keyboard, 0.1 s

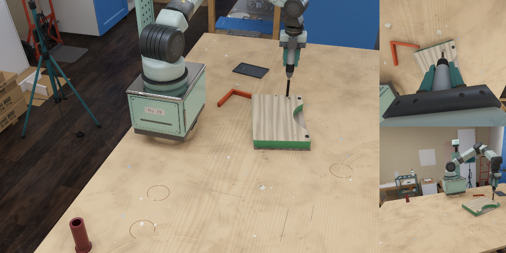R 351 782 1481, 0 100 1, 98 0 -22, 32. Camera 1749, -3 58 81, 100 5 0

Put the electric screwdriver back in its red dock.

> x32
